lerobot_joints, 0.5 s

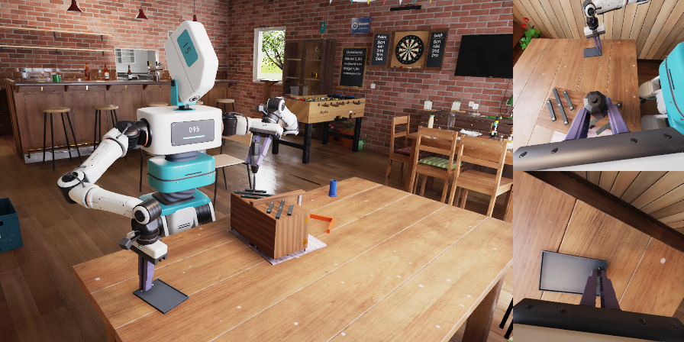R joints 51 53 -57 85 -110 96 101, 459 -370 784, -12 -3 -99, -96 -26 13, 9. L joints 80 66 -52 128 -69 80 170, 365 140 1078, 15 -55 -82, -97 -26 0, 34. Torso joints 346. Base. Camera 1385 -744 1457, -72 63 -30, 65 76 4
{"right_j1.pos": 51.5, "right_j2.pos": 52.9, "right_j3.pos": -57.0, "right_j4.pos": 85.3, "right_j5.pos": -110.3, "right_j6.pos": 96.0, "right_j7.pos": 100.8, "right_grip.pos": 7, "left_j1.pos": 80.3, "left_j2.pos": 65.9, "left_j3.pos": -52.3, "left_j4.pos": 128.1, "left_j5.pos": -68.5, "left_j6.pos": 80.2, "left_j7.pos": 170.3, "left_grip.pos": 27, "t1.pos": 346.4, "forward.pos": 0.0, "left.pos": 0.0, "turn_left.pos": 0.0}

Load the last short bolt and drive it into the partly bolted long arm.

{"right_j1.pos": 51.3, "right_j2.pos": 52.1, "right_j3.pos": -57.7, "right_j4.pos": 84.1, "right_j5.pos": -111.1, "right_j6.pos": 95.8, "right_j7.pos": 100.4, "right_grip.pos": 6, "left_j1.pos": 79.9, "left_j2.pos": 66.2, "left_j3.pos": -52.4, "left_j4.pos": 128.3, "left_j5.pos": -68.8, "left_j6.pos": 79.9, "left_j7.pos": 170.0, "left_grip.pos": 19, "t1.pos": 346.5, "forward.pos": -0.1, "left.pos": 0.0, "turn_left.pos": 0.0}
